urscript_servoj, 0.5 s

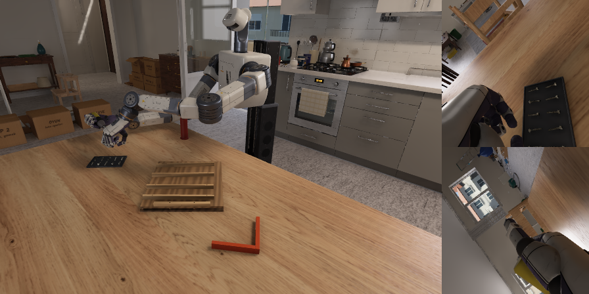R joints 39 -6 0 52 152 -15 9, 818 -142 170, 59 27 76, 80 -8 -60, 0, tips 67 94 79, 22 58 93, 5 51 89, -12 47 84, -29 50 78. L joints 75 26 -78 71 46 -68 55, 727 143 77, 0 0 -100, -100 -10 0, 3, tips 18 -34 106, 18 -60 108, 6 -44 75, -10 -40 66, -21 -39 59. Torso joints 607. Base. Camera 750 1241 564, -39 -81 -43, -90 43 1
servoj([0.6761, -0.0977, -0.0044, 0.9094, 2.6525, -0.2590, 0.1510]) # right
rq_move(255) # right
set_thumb([0.067, 0.094, 0.079]) # right
set_index([0.022, 0.058, 0.093]) # right
set_middle([0.005, 0.051, 0.089]) # right
set_ring([-0.012, 0.047, 0.084]) # right
set_little([-0.029, 0.050, 0.078]) # right
servoj([1.3159, 0.4470, -1.3570, 1.2329, 0.8088, -1.1810, 0.9542]) # left
rq_move(247) # left
set_thumb([0.018, -0.034, 0.106]) # left
set_index([0.018, -0.060, 0.108]) # left
set_middle([0.006, -0.044, 0.075]) # left
set_ring([-0.010, -0.040, 0.066]) # left
set_little([-0.021, -0.039, 0.059]) # left
set_torso([0.607])
set_base([0.000, 0.000, 0.0000])

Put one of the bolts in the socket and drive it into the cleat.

servoj([0.6709, -0.0485, -0.1547, 0.9273, 2.7729, -0.2423, 0.1679]) # right
set_thumb([0.065, 0.095, 0.081]) # right
set_index([0.022, 0.055, 0.088]) # right
set_middle([0.005, 0.050, 0.083]) # right
set_ring([-0.012, 0.046, 0.079]) # right
set_little([-0.029, 0.050, 0.077]) # right
servoj([1.2703, 0.3981, -1.3531, 1.0947, 0.9035, -0.9440, 0.6352]) # left
rq_move(246) # left
set_thumb([0.017, -0.034, 0.106]) # left
set_index([0.018, -0.060, 0.107]) # left
